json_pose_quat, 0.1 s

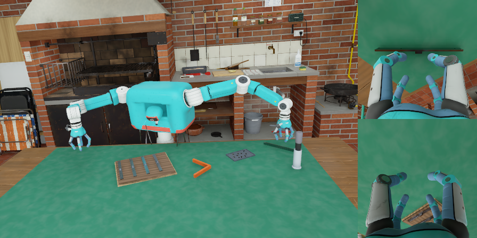R 512 -288 887, -1 1 -100, -65 76 1, 60, tips 0 -37 123, 37 0 123, 0 37 123, -37 0 123. L -64 801 824, 1 0 -100, 45 -89 0, 59, tips 0 37 123, 37 0 123, 0 -36 123, -37 0 123. Base. Camera 1595 907 1543, -85 -42 -33, -42 91 -7
{"right": {"position": [0.512, -0.288, 0.887], "rotation": [0.002, 0.347, -0.938, -0.004], "gripper": 0.060, "thumb": [0.000, -0.037, 0.123], "index": [0.037, 0.000, 0.123], "middle": [0.000, 0.037, 0.123], "ring": [-0.037, 0.000, 0.123]}, "left": {"position": [-0.064, 0.801, 0.824], "rotation": [0.000, 0.973, 0.231, 0.003], "gripper": 0.059, "thumb": [0.000, 0.037, 0.123], "index": [0.037, 0.000, 0.123], "middle": [0.000, -0.036, 0.123], "ring": [-0.037, 0.000, 0.123]}, "base": [0.000, 0.000, 0.000]}

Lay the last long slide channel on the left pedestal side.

{"right": {"ring": [-0.036, 0.000, 0.123]}, "left": {"position": [-0.047, 0.792, 0.806], "rotation": [0.000, 0.973, 0.231, 0.002], "gripper": 0.060, "thumb": [0.000, 0.036, 0.123]}}
